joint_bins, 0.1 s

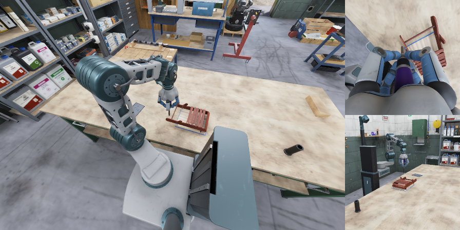R joints 30 81 -3 122 -2 59 59, 105 -364 221, 1 -3 -100, -98 -21 0, 20, tips 0 -19 156, 20 0 156, 0 20 156, -20 0 155. Torso joints 576. Base. Head -75 54. Camera -41 93 778, 15 -57 -81, -97 -26 0

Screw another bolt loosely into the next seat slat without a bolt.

136 134 129 128 127 127 125 9 128 128 128 128 128 128 128 128 128 128 128 128 128 128 128 128 128 128
